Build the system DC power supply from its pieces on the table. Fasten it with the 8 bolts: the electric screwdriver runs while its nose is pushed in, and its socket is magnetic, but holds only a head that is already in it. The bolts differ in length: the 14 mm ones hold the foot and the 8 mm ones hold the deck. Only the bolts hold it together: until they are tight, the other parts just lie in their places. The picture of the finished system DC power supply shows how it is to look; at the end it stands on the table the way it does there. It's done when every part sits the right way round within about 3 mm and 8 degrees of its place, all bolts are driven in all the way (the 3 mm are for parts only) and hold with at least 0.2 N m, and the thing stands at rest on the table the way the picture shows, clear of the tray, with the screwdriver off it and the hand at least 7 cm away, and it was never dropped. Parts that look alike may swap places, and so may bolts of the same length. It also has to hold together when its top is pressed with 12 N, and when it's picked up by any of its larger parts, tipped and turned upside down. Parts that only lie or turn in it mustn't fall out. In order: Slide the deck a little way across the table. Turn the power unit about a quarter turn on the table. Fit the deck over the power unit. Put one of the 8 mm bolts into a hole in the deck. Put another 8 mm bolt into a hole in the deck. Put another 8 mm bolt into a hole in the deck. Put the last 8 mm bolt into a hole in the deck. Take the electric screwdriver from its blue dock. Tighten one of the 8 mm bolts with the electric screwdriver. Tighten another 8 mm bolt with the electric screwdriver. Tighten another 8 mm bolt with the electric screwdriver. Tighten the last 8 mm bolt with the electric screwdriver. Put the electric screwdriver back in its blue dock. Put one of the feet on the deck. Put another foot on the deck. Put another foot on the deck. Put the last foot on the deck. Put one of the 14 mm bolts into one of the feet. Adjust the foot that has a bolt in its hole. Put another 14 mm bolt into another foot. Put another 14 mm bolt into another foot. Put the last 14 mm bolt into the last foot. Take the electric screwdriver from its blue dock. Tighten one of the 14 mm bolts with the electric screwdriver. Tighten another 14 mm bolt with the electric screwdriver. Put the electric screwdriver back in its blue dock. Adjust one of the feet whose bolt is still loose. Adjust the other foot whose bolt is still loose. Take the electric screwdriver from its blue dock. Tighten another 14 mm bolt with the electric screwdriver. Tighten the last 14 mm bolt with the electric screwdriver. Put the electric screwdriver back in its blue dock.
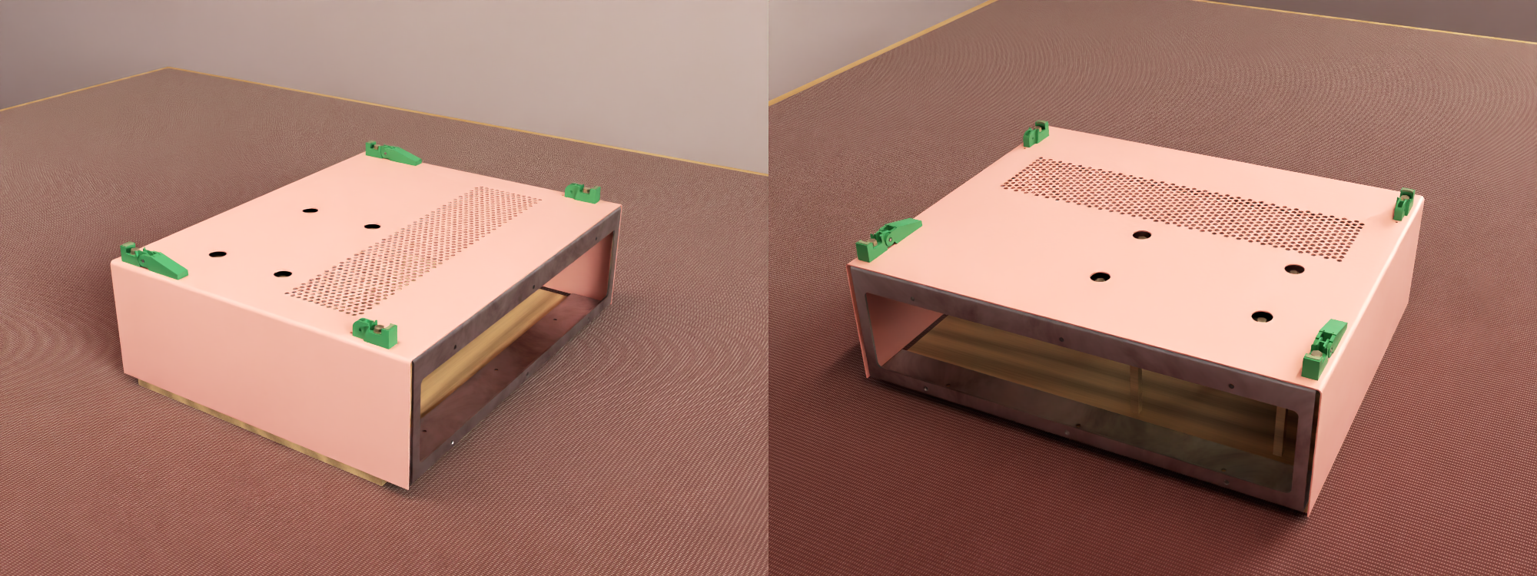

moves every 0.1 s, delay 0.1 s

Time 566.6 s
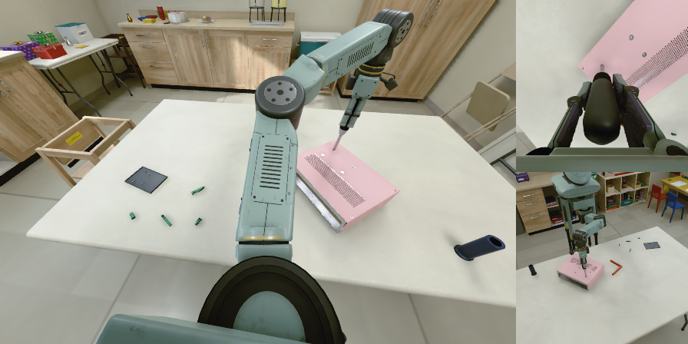C549 R576581382499600500470500405032e508544329

R500500500
hold
hold
hold
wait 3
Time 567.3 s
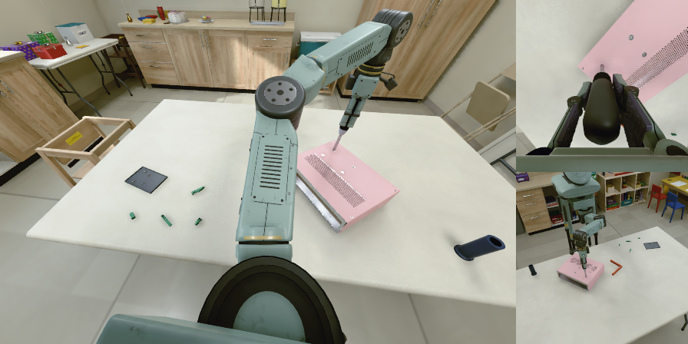C549 R577581382499600500470500405032e508544329

hold
hold
hold
hold
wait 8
